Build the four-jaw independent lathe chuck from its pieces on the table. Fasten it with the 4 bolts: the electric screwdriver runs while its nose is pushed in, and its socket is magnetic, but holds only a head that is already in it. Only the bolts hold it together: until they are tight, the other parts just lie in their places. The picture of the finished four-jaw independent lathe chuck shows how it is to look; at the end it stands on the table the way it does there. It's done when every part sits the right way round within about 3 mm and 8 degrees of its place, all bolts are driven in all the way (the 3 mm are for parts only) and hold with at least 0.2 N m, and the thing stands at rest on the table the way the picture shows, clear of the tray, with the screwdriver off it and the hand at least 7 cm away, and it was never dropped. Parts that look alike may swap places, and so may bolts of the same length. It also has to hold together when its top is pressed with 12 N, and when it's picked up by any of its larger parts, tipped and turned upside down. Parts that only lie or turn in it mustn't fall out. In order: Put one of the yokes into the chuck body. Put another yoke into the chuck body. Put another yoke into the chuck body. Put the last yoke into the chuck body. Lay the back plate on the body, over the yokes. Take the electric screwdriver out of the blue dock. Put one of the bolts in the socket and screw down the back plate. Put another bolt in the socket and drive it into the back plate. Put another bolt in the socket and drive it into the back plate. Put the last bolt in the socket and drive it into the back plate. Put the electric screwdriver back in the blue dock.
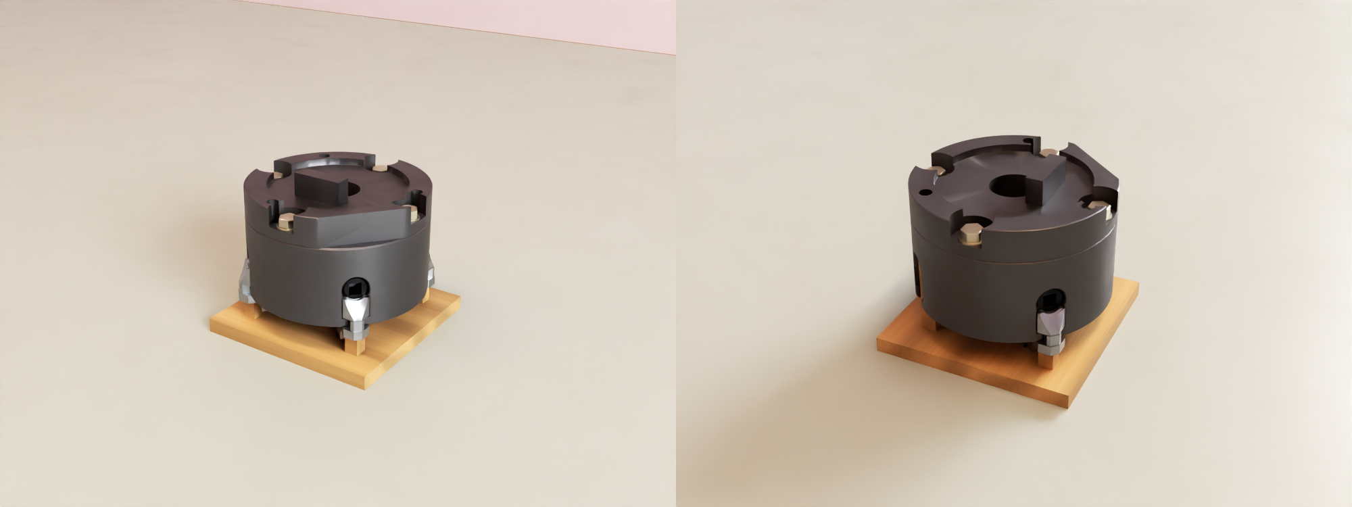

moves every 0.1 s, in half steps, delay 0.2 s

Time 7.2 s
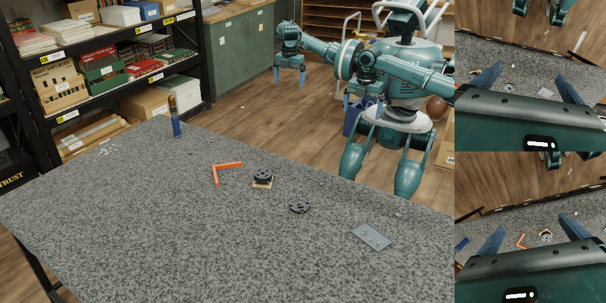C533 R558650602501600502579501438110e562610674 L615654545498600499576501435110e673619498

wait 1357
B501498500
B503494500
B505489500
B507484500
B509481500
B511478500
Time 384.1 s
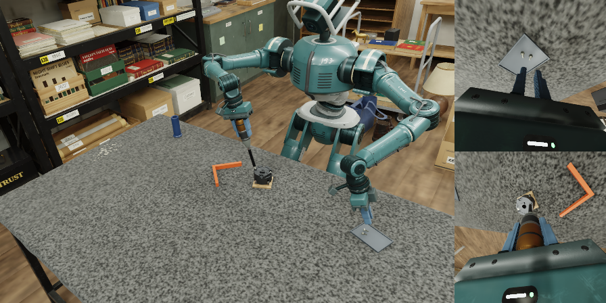C533 R506676543522597486413526543037e475627623 L605712463532593483548499588017e652640505

L500506500
hold
hold
hold
hold
hold
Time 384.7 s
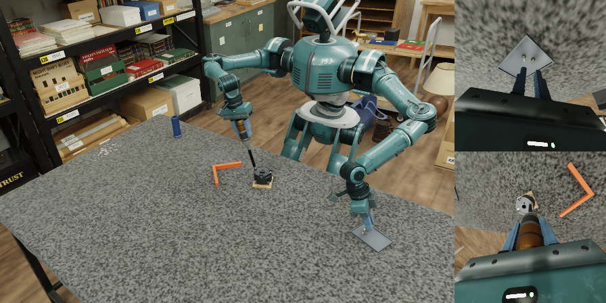C533 R506676543522597487413526543037e475628623 L606717461535592482547499588017e651643505

hold
hold
hold
hold
hold
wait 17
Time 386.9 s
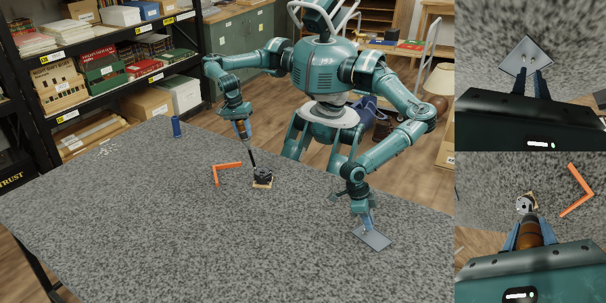C533 R506676543522597487413526543037e475628623 L606717461535592482547499588017e651643505

hold
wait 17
R500500500 L500502500500500500492
R500504500 L500508500
R500508500 L500514502
R500508500498500500500 L500520502
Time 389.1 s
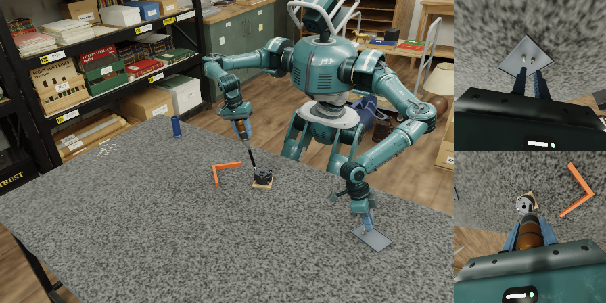C533 R506677543522597486413526543037e475628623 L606717461535592482547499588016e651643505

R500506500 L500522500500498500500
R500504500 L502518500
R498502500 L502512502
R496500498
L498500500500500500492
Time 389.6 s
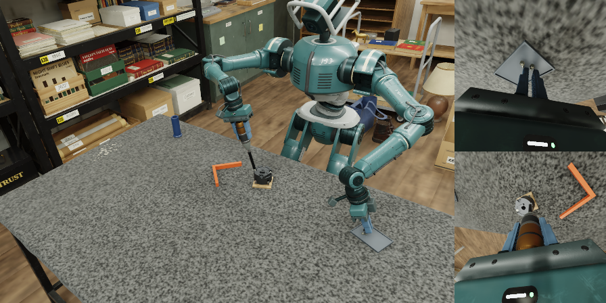C533 R506679543522596486413526542037e475629623 L606722461535592483547499588009e649645505

R504500502502500504500
R508498503501502506500 L500500500
R510494497503502510500
R513494491507500513500
R517496488508498515500
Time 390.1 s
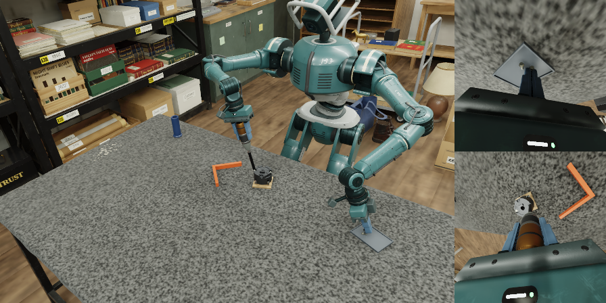C533 R506680543521597487413525543037e475629623 L606723461535592483547499589001e649645505

R519496488508500517500
R521496488508500517500
R521496488508500517500
R519498492506500515500
R515498494503500510500
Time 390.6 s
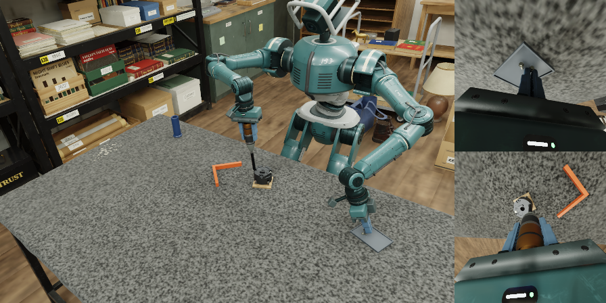C533 R511679540507600494411509544037e480624613 L606723462535592482547499589003e649645505

R506498497501500506500
hold
hold
hold
hold
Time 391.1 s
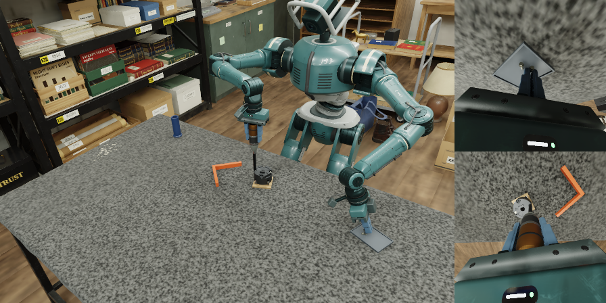C533 R514679539499600497410500544037e483622608 L606723461535592483547499589003e649645505

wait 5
R500500500 L500494500
R498504500 L500482500
R498506500 L496464504500500502500
R498506500 L491448511503500506500
R500508500 L477440524508500515500
